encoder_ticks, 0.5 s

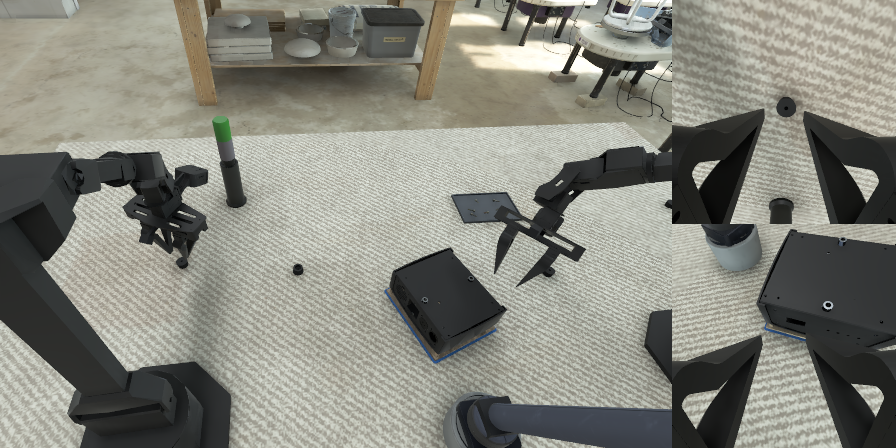R joints 43 9 117 50 62 -114, 226 -128 85, -44 52 -74, 77 64 -1, 40. L joints -1 2 123 1 55 -31, 373 475 47, -1 -1 -100, 50 87 -2, 36. Camera -121 261 625, 67 -13 -73, -14 -99 5
2536,2156,3382,2614,2758,749,40,2033,2075,3450,2057,2674,1690,36

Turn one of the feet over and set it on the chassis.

2536,2154,3382,2614,2759,749,40,2031,2072,3458,2050,2662,1690,36
